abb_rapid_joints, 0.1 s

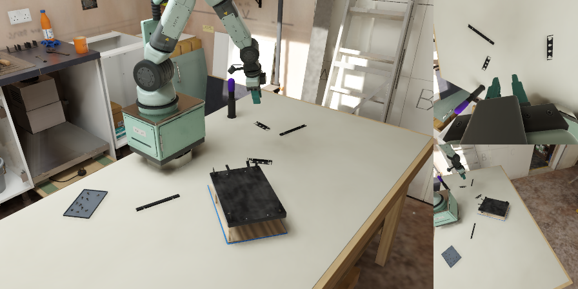R joints -20 24 30 131 10 17 10, 234 292 229, -5 32 -95, 46 -84 -30, 28. Camera 1074 -875 838, -59 64 -50, 75 66 -3
MoveAbsJ [-19.5,23.5,30.2,131.0,10.4,17.1,9.5], vmax, fine, tool0;
g_MoveTo 27.6;

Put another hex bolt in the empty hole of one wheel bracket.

MoveAbsJ [-2.3,25.7,36.7,133.9,22.1,15.4,7.9], vmax, fine, tool0;
